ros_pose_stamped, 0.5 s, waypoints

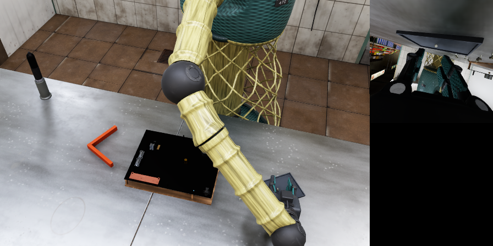R 693 -330 812, -72 58 -38, -63 -78 1, 42. Base. Camera 1094 -893 1762, -60 33 -73, 48 88 0
pose: {position: {x: 0.6929, y: -0.3305, z: 0.8119}, orientation: {x: -0.782, y: 0.279, z: 0.527, w: 0.183}}
gripper: {position: 0.0418}
base: {forward: 0.0000, left: 0.0000, turn_left: 0.000}

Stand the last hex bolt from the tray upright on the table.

pose: {position: {x: 0.6917, y: -0.3292, z: 0.8091}, orientation: {x: -0.776, y: 0.272, z: 0.538, w: 0.186}}
gripper: {position: 0.0138}
base: {forward: -0.0001, left: 0.0000, turn_left: 0.000}
